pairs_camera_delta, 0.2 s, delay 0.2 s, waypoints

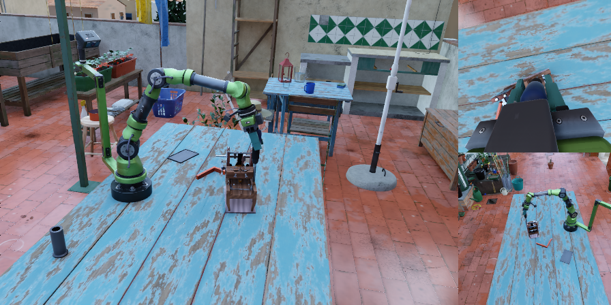R 111 -32 1417, 33 89 31, -19 39 -90, 39. Camera 811, 4 -92 -40

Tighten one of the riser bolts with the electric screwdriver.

position x=+0 y=+5 z=+2 rotation rx=-0.1 ry=+0.6 rz=-0.1 grip=-38
